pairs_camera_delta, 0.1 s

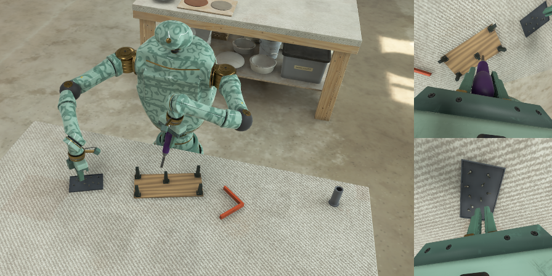R -558 172 1880, -7 76 64, 56 57 -61, 8. L -164 17 1789, -25 73 64, -77 -55 33, 35. Base. Camera 1441, 7 -76 -65

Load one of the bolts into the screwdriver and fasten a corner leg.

R: position x=+0 y=+0 z=+0 rotation rx=-0.1 ry=-0.1 rz=+0.0 grip=+1 | L: position x=-36 y=-15 z=-23 rotation rx=-3.2 ry=+13.8 rz=+6.2 grip=-10 | base forward=+0 left=+0 turn_left=+0.0
